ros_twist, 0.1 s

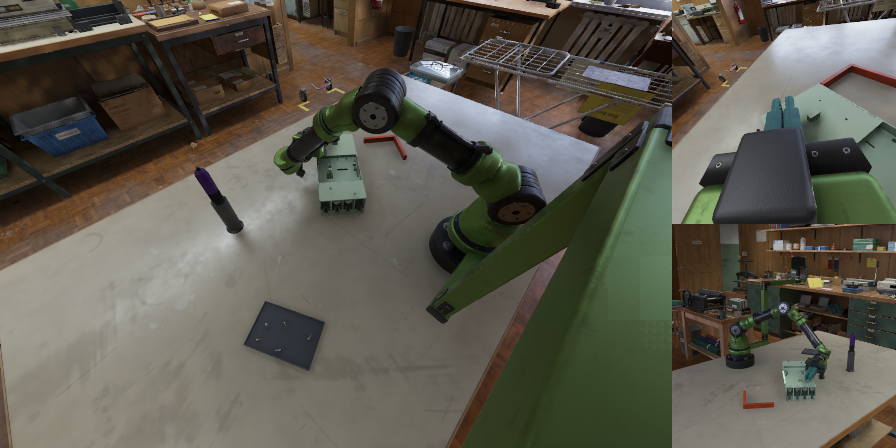R 542 -5 98, 34 -92 -21, -94 -35 2, 6. Camera 31 449 536, 41 -41 -81, -71 -71 0

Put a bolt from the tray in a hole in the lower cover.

twist: {linear: {x: -0.002, y: -0.002, z: -0.013}, angular: {x: 0.00, y: 0.00, z: 0.00}}
gripper: {position: 0.000}
